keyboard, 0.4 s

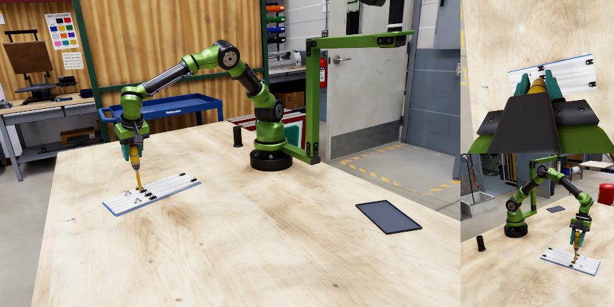R -355 327 994, -26 90 35, 80 0 60, 34. Camera 473, -3 33 94, 100 8 0

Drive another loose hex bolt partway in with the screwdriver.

> r6 x34
